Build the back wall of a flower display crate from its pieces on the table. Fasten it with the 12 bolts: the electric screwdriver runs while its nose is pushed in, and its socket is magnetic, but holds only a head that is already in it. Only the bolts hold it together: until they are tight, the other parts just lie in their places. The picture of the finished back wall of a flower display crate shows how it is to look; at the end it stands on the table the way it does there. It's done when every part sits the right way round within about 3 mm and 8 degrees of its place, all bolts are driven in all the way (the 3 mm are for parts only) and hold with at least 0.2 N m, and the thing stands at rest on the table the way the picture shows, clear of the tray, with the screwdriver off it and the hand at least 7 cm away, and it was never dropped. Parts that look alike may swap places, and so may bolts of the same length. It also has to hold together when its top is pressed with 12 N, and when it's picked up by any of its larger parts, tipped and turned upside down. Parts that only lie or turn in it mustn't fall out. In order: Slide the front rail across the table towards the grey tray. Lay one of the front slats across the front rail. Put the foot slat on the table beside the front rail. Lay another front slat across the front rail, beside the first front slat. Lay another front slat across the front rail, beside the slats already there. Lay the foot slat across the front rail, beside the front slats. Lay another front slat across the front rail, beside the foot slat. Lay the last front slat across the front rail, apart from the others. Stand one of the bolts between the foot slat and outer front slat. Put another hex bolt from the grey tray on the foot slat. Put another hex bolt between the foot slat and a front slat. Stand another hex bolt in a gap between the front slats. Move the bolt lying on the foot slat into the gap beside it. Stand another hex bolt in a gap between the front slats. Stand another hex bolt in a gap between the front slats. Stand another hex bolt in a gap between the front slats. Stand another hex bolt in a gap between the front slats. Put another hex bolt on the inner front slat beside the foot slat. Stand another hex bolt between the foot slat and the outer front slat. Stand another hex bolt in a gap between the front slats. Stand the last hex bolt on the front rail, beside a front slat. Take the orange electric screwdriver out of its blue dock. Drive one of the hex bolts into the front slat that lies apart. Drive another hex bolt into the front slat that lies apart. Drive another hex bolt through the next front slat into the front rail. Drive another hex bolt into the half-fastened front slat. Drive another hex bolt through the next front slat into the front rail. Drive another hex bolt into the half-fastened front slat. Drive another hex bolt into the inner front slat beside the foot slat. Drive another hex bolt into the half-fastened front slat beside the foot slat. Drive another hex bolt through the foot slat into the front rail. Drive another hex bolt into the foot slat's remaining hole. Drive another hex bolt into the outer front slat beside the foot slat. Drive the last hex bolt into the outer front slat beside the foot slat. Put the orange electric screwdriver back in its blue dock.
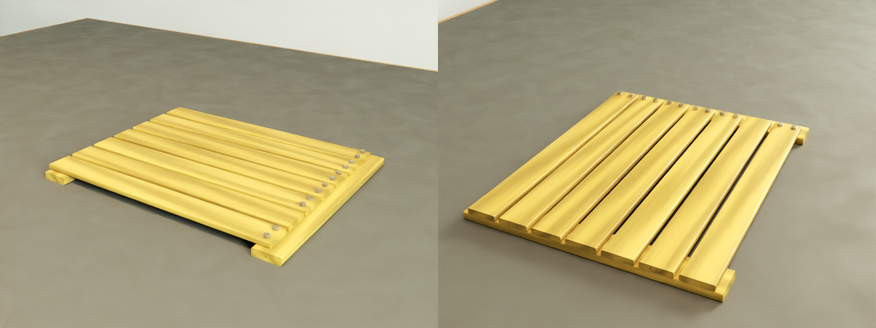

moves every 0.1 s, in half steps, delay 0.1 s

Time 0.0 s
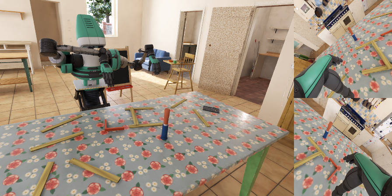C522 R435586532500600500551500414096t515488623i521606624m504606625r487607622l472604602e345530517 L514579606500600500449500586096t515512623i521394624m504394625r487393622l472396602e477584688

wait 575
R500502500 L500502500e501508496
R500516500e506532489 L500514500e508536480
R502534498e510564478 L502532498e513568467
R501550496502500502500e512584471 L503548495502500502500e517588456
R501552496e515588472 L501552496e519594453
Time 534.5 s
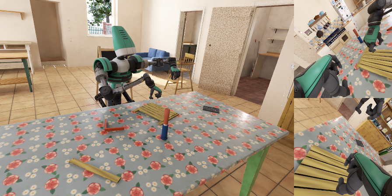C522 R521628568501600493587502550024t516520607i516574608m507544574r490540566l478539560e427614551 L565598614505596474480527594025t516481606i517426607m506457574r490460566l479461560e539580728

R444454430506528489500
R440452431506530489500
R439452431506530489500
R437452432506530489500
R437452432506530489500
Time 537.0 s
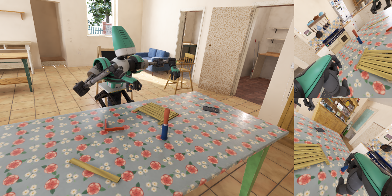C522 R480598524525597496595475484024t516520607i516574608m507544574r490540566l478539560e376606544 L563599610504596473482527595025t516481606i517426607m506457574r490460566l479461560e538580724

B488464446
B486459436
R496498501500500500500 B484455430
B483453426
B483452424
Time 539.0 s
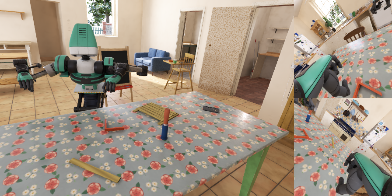C522 R315598495516597481562475426024t516520607i516574608m507544574r490540566l478539560e251606578 L434598507486596477548527584025t516481606i517426607m506457574r490460566l479461560e491580609

B536471433
B538470431
B538470431
B536471433
B533473438
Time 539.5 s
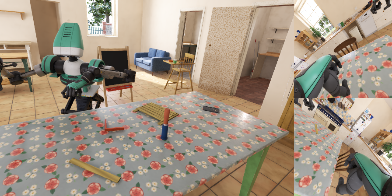C522 R271598491512597478544475414024t516520607i516574608m507544574r490540566l478539560e224606587 L390598476482596481565527571025t516481606i517426607m506457574r490460566l479461560e465580558

B530476444
B526480452
B521484462
B516489472
B510493484
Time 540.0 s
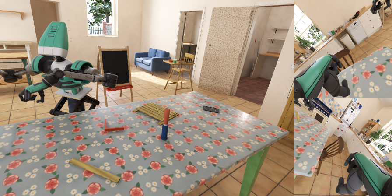C522 R228599497507597476524475406024t516520607i516574608m507544574r490540566l478539560e206606599 L340598456478596485579526555025t516481606i517426607m506457574r490460566l479461560e436580525

hold
hold
hold
hold
hold
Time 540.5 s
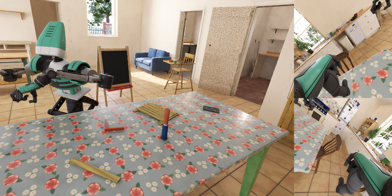C522 R223598499506597475522475406024t516520607i516574608m507544574r490540566l478539560e203606601 L334598455477596486581527553025t516481606i517426607m506457574r490460566l479461560e431580520

hold
hold
hold
hold
hold
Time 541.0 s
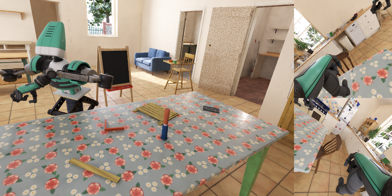C522 R223598499506597475522475406024t516520607i516574608m507544574r490540566l478539560e203606601 L334598455477596486581527553025t516481606i517426607m506457574r490460566l479461560e431580520

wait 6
L504502497
L511506492500498500500
L523512481502494498500
L537518470501492496500
L549526459501490494500
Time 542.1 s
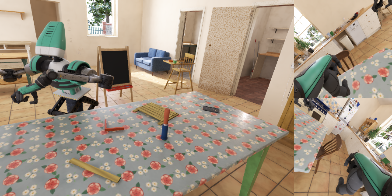C522 R223598499506597475522475406024t516520607i516574608m507544574r490540566l478539560e203606601 L336599453478596486580526554025t516481606i517426607m506457574r490460566l479461560e432581521

L559532451501488494500
L566536445503486493500
L568538443503484493500
L566538443501484494500
L568540443500486492500
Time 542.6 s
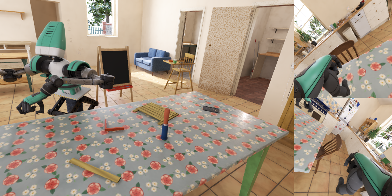C522 R223598499506597475522475406024t516520607i516574608m507544574r490540566l478539560e203606601 L351607441485598486575521563025t516481606i517426607m506457574r490460566l479461560e433582522

L570538442502486491500
L570538442502484491500
L572538446501484494500
L574540452501486494500
L577540459500486492500
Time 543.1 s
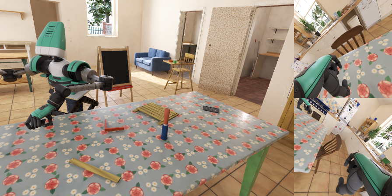C522 R223598499506597475522475406024t516520607i516574608m507544574r490540566l478539560e203606601 L372619424494599486566514574025t516481606i517426607m506457574r490460566l479461560e432584520

L577540469502484491500
L581538479502484491500e505496505
L587538488500484492500
L590538491500484492500
L590540491502486491500
